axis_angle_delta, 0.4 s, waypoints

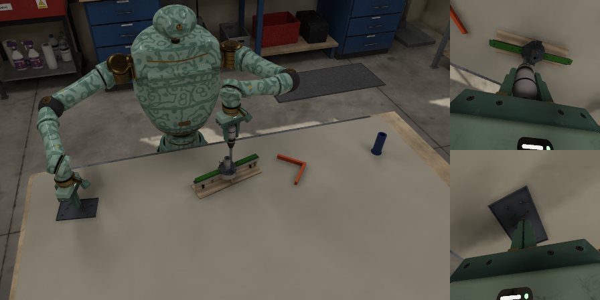R 502 -487 49, 2 4 -100, 94 -35 0, 2. L 459 137 214, 1 0 -100, 26 -96 0, 36. Base. Camera 1556 -194 1159, -72 20 -66, 27 96 0

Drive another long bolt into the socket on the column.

right position: -1.7 10.5 1.1; rotation: 0.96 -0.25 0.09 11.1; gripper: 0.0
left position: 0.0 0.0 -0.3; rotation: -0.16 0.19 -0.97 0.5; gripper: 2.6
base: 0.0 0.0 0.0
